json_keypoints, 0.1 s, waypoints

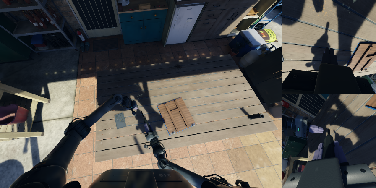R 255 -52 160, 85 34 -39, 1 -76 -65, 29. L 420 52 111, 0 -35 -94, 32 -89 33, 1. Base. Head 0 69. Camera 215 1 1002, 36 0 -93, 0 -100 0
{"right": {"points": [152.2, -92.4, 207.2, 254.6, -33.0, 175.8, 254.9, -70.4, 144.1]}, "left": {"points": [419.3, 93.8, 223.5, 423.2, 43.0, 114.3, 416.7, 61.3, 107.6]}, "base": [0.0, 0.0, 0.000], "head": [0.001, 1.200]}

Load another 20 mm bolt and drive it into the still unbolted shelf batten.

{"right": {"points": [181.4, -206.9, 246.6, 255.6, -137.3, 182.1, 258.3, -153.6, 170.8]}, "left": {"points": [396.9, 141.2, 208.1, 394.9, 104.4, 92.9, 400.1, 132.9, 87.5]}, "base": [-0.5, 0.5, 0.000], "head": [0.012, 1.200]}
